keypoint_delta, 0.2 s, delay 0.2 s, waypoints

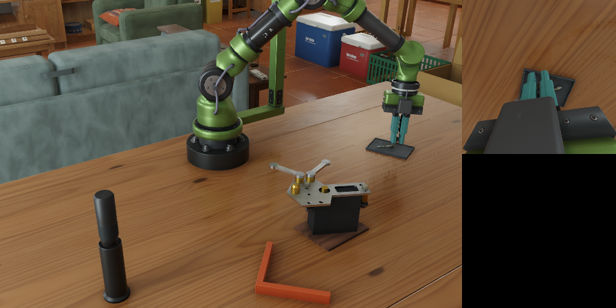R 440 587 1233, -3 99 -12, -99 -2 16, 9. Camera 647, 0 46 89, 100 0 0

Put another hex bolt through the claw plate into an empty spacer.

R467476450455469412473467413
